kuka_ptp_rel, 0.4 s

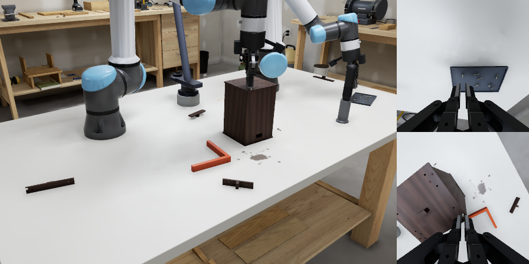R joints 25 3 105 108 90 -26, 452 -86 229, 0 0 -100, 79 -62 0, 6. L joints -53 -6 144 151 81 146, 418 607 83, 25 8 -97, -30 95 0, 9. Camera 1212 -871 544, -72 55 -42, 61 79 0

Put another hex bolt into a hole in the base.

R: PTP_REL {A1 0.00, A2 0.09, A3 0.21, A4 0.30, A5 0.00, A6 0.01}
R: GRIP(7.0)
L: PTP_REL {A1 0.71, A2 2.95, A3 -0.26, A4 2.78, A5 0.15, A6 0.69}
L: GRIP(9.5)
